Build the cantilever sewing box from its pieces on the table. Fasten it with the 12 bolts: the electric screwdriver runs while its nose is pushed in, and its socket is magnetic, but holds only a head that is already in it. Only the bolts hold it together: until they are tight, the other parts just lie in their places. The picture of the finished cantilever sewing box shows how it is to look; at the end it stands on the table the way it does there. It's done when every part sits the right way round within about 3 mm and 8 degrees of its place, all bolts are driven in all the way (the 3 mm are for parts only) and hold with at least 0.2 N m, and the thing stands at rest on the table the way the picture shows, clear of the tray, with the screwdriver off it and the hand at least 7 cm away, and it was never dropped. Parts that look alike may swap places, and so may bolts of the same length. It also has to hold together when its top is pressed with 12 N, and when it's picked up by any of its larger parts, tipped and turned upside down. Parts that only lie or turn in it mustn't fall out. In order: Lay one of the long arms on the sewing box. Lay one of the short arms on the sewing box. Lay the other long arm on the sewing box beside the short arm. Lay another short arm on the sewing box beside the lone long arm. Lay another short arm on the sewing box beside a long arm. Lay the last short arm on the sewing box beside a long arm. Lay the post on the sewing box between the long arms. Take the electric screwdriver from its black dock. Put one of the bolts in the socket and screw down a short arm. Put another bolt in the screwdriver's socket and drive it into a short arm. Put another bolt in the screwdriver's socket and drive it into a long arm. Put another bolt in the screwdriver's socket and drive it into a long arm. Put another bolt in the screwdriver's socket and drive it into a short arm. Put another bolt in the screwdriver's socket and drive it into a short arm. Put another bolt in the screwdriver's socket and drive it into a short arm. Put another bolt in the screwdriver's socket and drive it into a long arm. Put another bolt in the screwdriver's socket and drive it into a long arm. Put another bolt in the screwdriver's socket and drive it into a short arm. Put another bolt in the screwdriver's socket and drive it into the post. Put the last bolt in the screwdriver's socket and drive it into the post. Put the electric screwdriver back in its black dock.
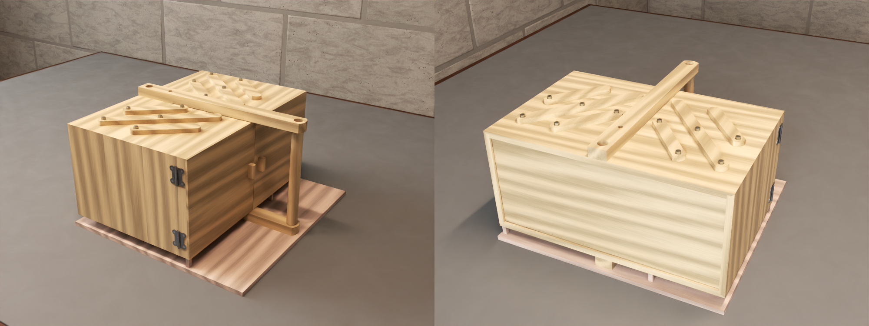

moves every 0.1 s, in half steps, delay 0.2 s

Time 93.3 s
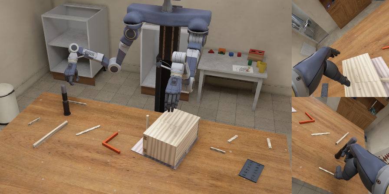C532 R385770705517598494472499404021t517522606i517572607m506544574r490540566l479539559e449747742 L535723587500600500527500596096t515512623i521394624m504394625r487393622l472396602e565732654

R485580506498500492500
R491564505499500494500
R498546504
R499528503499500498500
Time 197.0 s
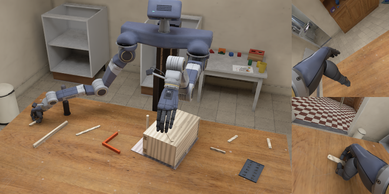C532 R328805651483596478421500561004t518532607i518558608m507545563r490543556l478542551e433754676 L522691508500600500528500596096t515512623i521394624m504394625r487393622l472396602e552698578

R501432502e490492506 L502458503
R502428499 L504452502
R502426499 L504448502
R503424501 L504452502
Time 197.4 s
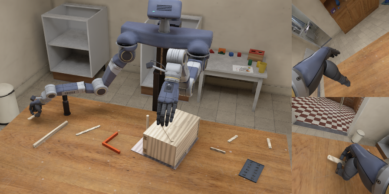C532 R328793651483596478421500561004t518532607i518558608m507545563r490543556l478542551e432754677 L522684508500600500528500596096t515512623i521394624m504394625r487393622l472396602e552692578

R503422501 L504456502
R503426501 L504462502
R501432502 L504470502
R501446502 L504476502
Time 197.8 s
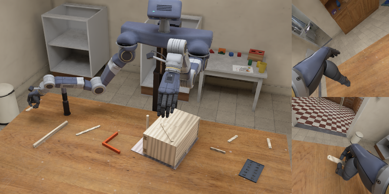C532 R328777651483596478421500561004t518532607i518558608m507545563r490543556l478542551e429751677 L522673508500600500528500596096t515512623i521394624m504394625r487393622l472396602e552681579

R503458501e483486503 L504482502
R504474502 L504488502
R502484503 L504494502
L504496502
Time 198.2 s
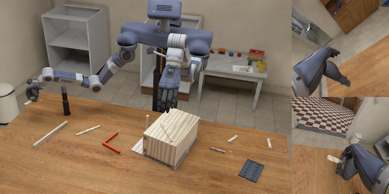C532 R328765651483596478420500561004t518532607i518558608m507545563r490543556l478542551e425748677 L522668508500600500528500596096t515512623i521394624m504394625r487393622l472396602e552674581

hold
R503498501
hold
L504500502
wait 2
B497498500
B489492500
